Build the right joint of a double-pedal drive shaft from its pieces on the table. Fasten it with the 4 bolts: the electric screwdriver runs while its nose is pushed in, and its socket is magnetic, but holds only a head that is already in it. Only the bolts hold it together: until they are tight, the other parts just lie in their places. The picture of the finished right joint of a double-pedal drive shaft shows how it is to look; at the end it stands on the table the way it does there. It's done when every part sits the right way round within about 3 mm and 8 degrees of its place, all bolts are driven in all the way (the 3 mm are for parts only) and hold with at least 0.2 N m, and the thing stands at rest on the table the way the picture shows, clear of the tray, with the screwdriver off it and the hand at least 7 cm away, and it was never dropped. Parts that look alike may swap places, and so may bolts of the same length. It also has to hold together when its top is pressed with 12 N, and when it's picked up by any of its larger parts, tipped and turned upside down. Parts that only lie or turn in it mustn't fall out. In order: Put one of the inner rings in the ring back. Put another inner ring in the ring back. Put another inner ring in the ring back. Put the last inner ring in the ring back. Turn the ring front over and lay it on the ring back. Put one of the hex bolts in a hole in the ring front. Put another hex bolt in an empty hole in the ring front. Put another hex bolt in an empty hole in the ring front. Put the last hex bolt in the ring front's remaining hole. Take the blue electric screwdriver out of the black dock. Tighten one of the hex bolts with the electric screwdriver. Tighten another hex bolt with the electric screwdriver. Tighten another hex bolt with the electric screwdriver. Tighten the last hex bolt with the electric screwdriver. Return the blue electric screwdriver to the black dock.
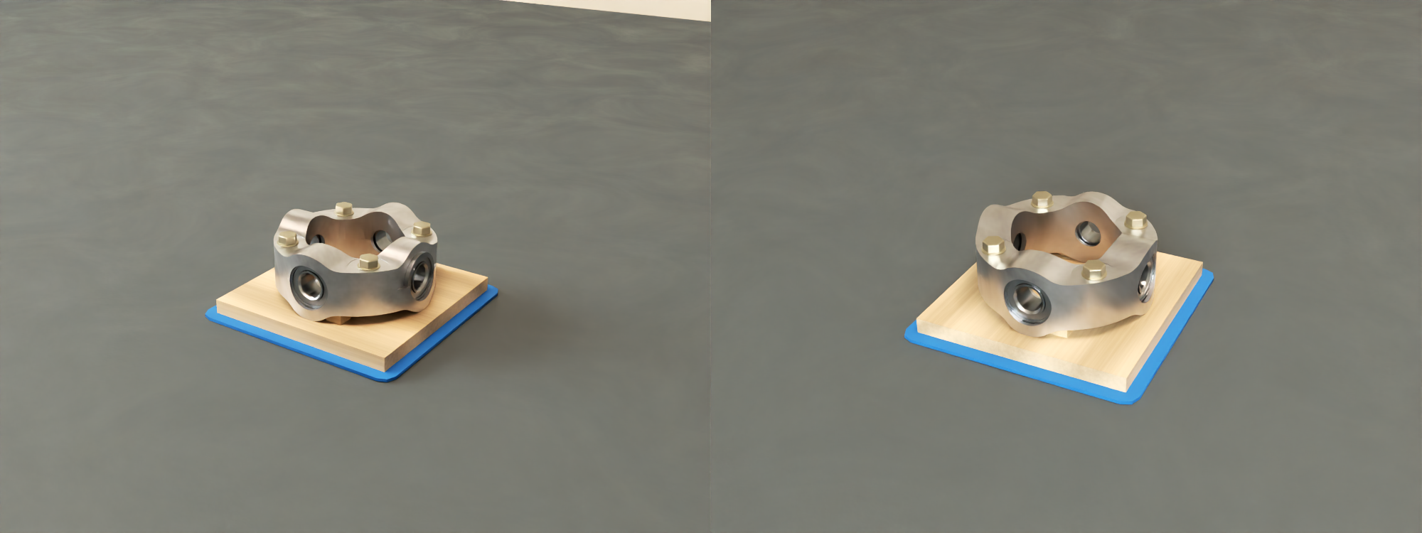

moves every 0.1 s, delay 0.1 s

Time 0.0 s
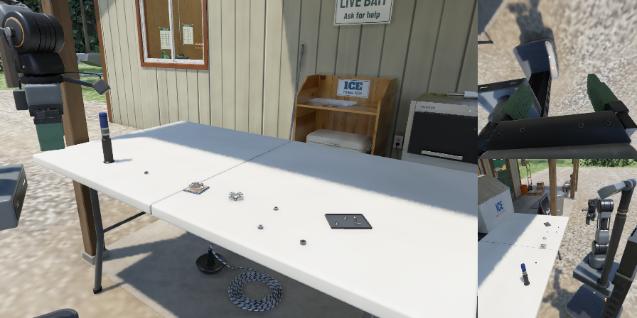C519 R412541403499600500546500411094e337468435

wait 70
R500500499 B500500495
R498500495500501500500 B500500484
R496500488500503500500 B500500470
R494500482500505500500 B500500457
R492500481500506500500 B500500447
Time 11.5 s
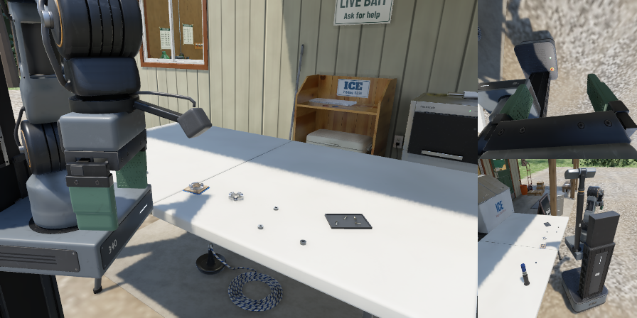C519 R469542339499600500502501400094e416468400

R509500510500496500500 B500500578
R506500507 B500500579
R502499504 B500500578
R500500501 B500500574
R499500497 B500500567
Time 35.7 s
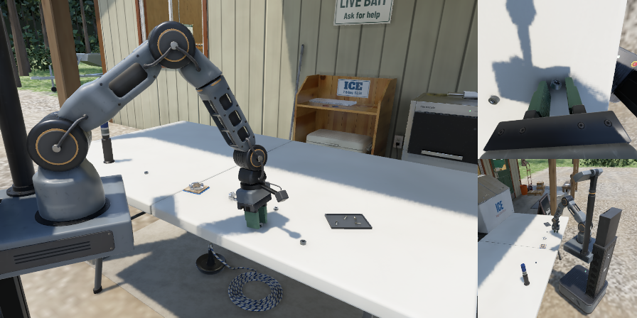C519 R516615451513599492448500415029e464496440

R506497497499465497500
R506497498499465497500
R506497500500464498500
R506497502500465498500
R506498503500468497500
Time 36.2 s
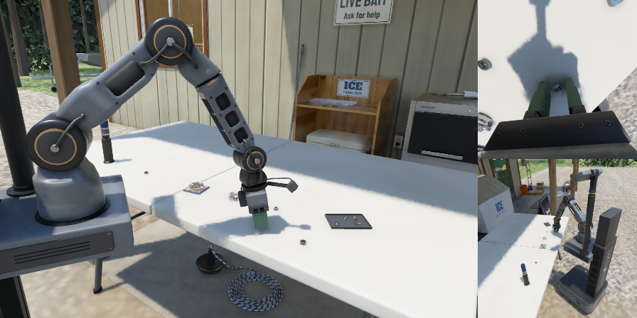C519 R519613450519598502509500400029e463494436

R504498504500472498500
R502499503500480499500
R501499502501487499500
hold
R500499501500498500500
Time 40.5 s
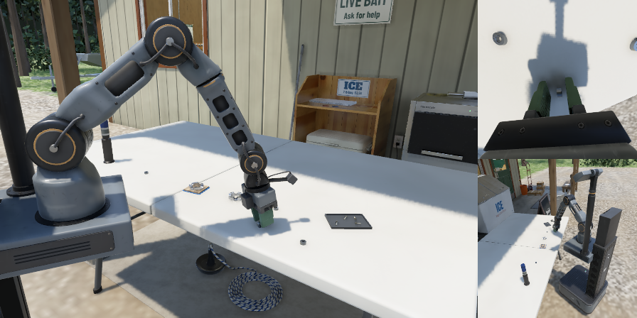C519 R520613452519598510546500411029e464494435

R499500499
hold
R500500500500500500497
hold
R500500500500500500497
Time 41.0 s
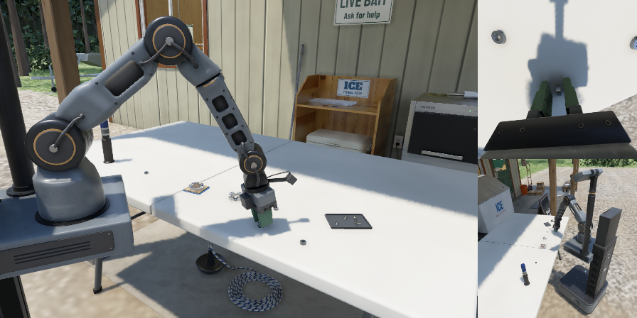C519 R520613452519598510546500411023e464494434

hold
R500500500500500500497
hold
R500500500500500500497
hold
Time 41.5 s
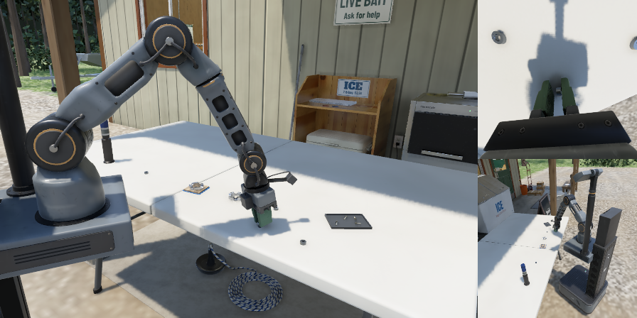C519 R520613452519598510546500411014e464494434

R500500500500500500497
hold
R500500500500500500497
hold
hold
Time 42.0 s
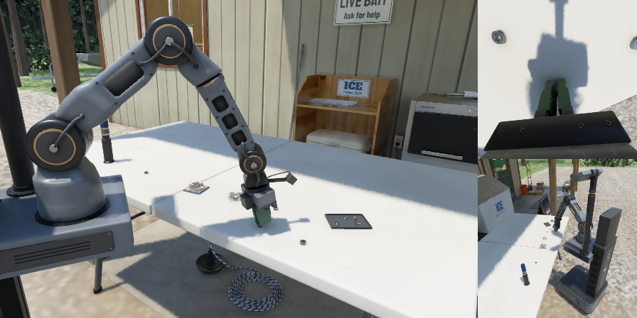C519 R520613452519598510546500411007e464494434

hold
R500500500500500500497
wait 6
R500499500
R500497499
R498493502500499500500
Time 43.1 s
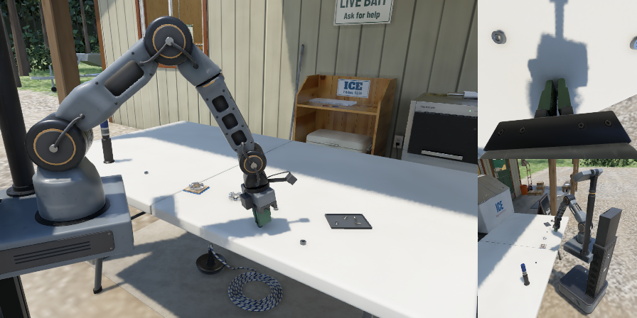C519 R520613452519598510546500411007e464494434

R495488506500498500500
R488487517500496500500
R480488530500493500500
R472491539500490500500
R468493542500489500500
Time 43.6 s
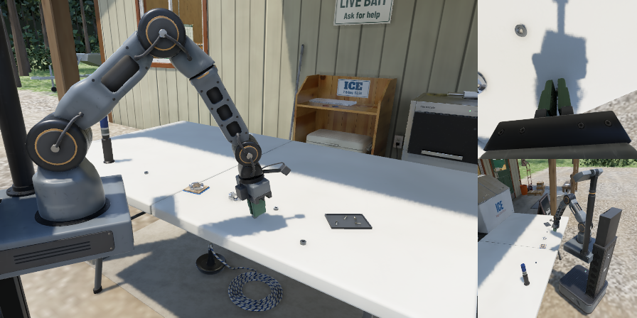C519 R514607460519598512553500415007e457489439

R468495541500489500500
R469496541500489500500
R469496541501490500500
R467497542501489501500
R466499542500489501500
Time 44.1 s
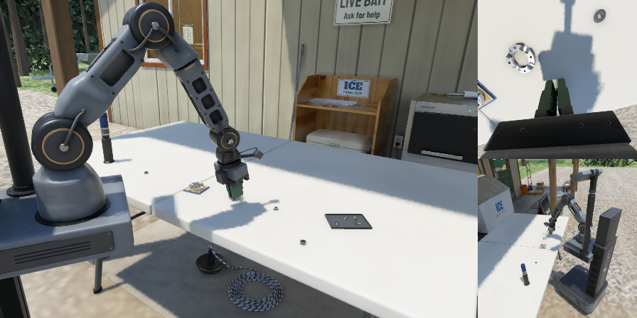C519 R499605480517597515567500426007e450486447

R467500542500489500500
R468501543500489500500
R468501544501489500500
R469503544501490501500
R470504541500490501500
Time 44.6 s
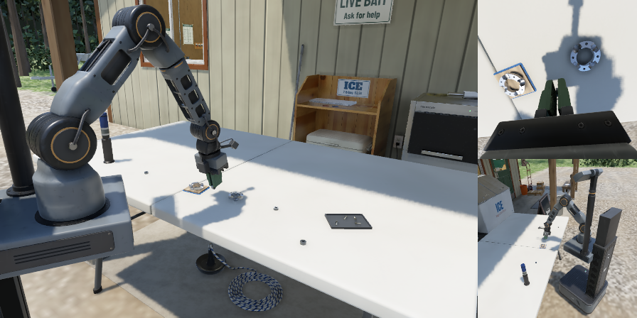C519 R480605504513597518581500442007e440487460

R475506534500491500500
R483507522501494500500
R492507511
R498504505
R500502502500500500500
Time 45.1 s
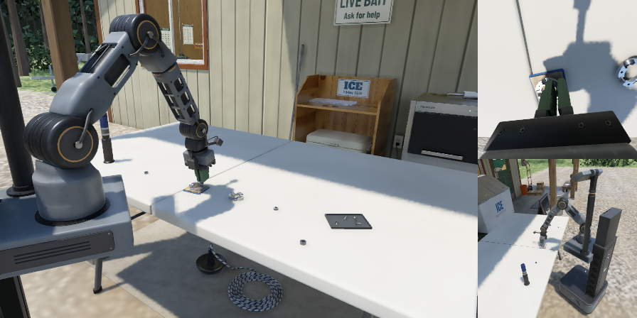C519 R471608516511598519587500451007e437490466

hold
hold
hold
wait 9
R500500498500499500500
R501500496500497500500
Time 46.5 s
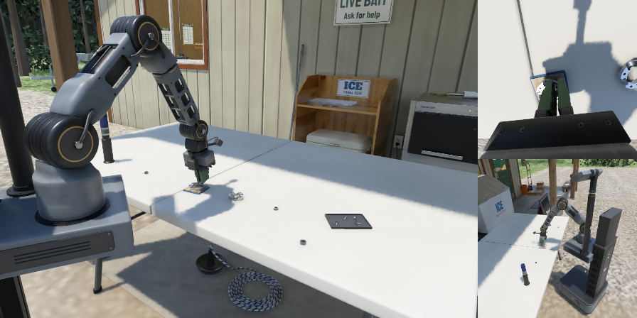C519 R471608517511598519587500451007e438490466

R501501495500496500500
hold
R500502499
R500503500
R500503500
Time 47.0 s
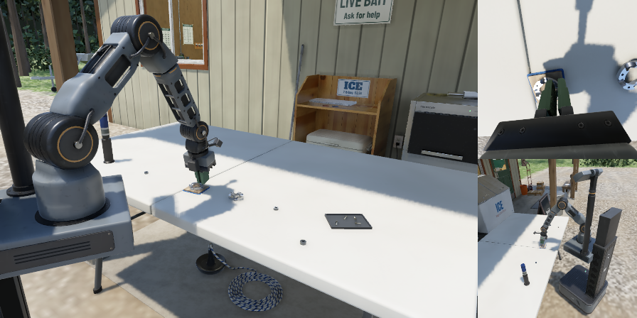C519 R471609515510598520589500454007e438491466

hold
R499500501
hold
R499500501
R499501501
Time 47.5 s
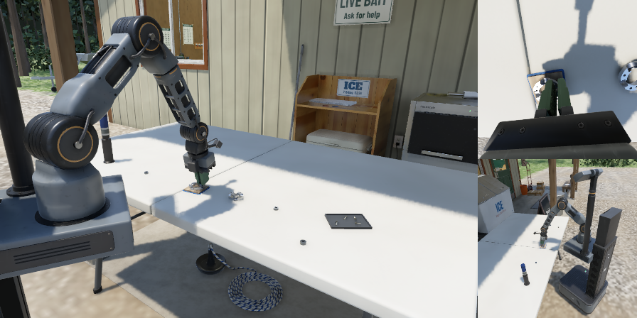C519 R471609515510598520589500454007e438491466

R499502501
R500503500
R500504500
R500505500
R500505501
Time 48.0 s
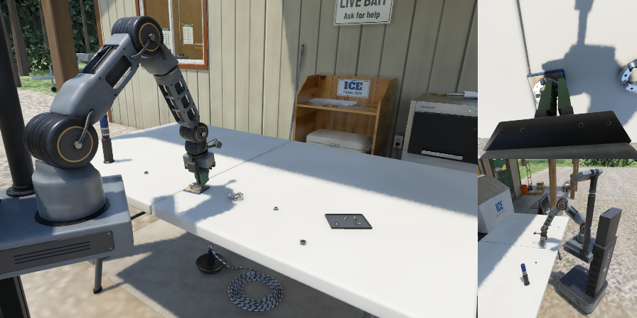C519 R471610515510598520589500454007e438491467

hold
hold
hold
hold
R500504501500500500503
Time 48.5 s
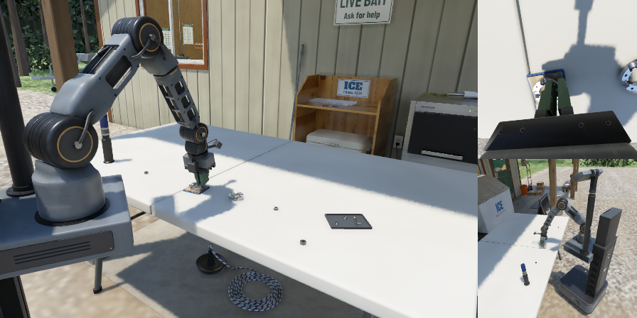C519 R471610515510598519589500454007e438491467

hold
hold
R501501501
R500497500
R500497500
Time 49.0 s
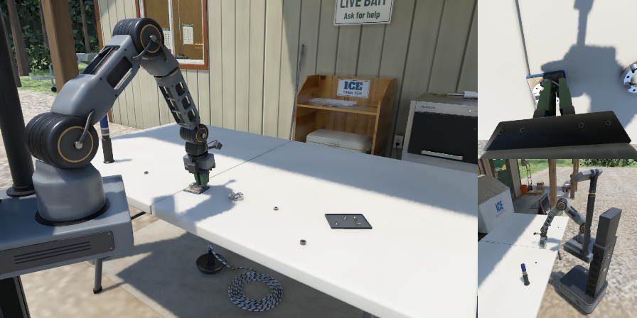C519 R471611516510598519589500454010e439492467

hold
R500500500500500500497
hold
hold
R500500499500500500507
hold
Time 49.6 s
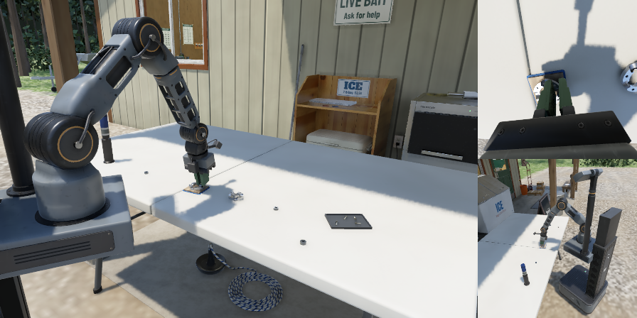C519 R471610516510598519589500454010e438491467

R500500500500500500507
hold
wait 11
R499500500
hold
R499501500
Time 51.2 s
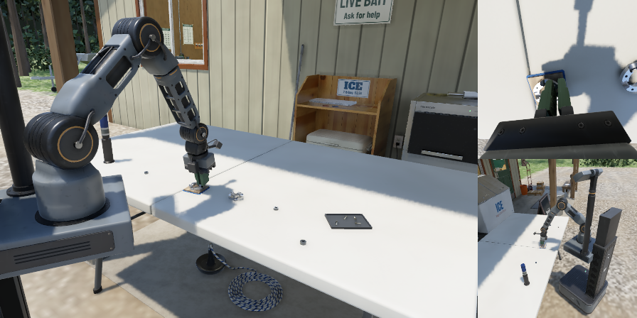C519 R471610516510598520589500454007e438491467

hold
R499502500
R500502500
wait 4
R499502500500500500514
R499502500500500501505
hold
hold
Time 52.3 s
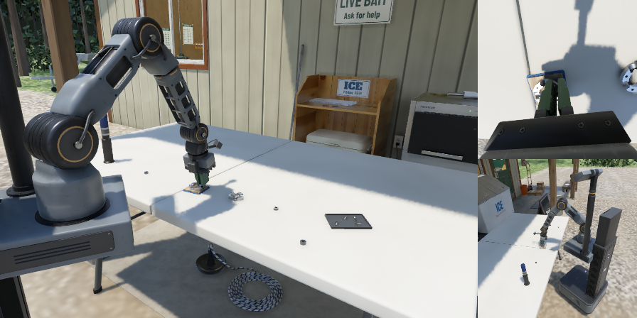C519 R471610516510598520589500454007e438491467

R499502500500500500500
hold
hold
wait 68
R501498499
R501495500500500500516
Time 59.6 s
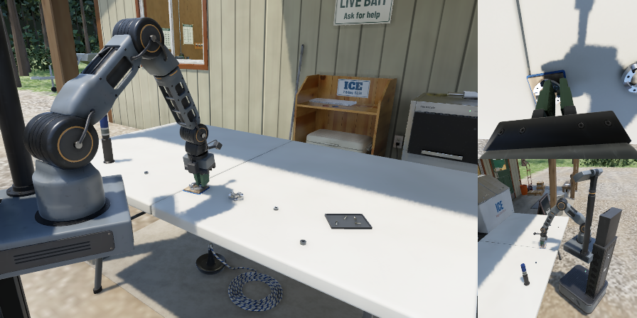C519 R471611516510598520589500454012e439492467

R499489501500501500500
R494483505500503499500
R485482516501508498500
R476484526501514498500
R471490531502517498500
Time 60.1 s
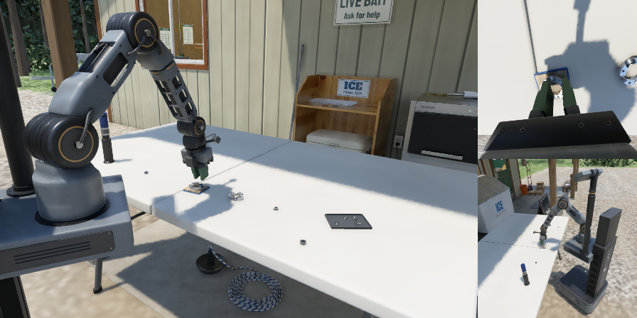C519 R467604520513597519585499447027e432488467

R469494531502518497500
R468498533502519497500
R466501535502521497500
R464503535503521497500
R464505534503521497500
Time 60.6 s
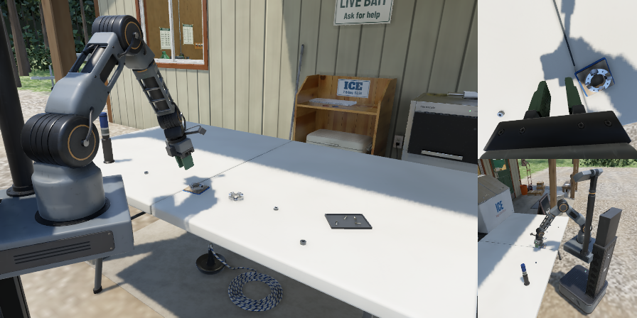C519 R452602536524596516565497424028e423491474

R463508534503521498500
R462512534503521498500
R466515533503519497500
R471517530502517497500
R481517521502512498500
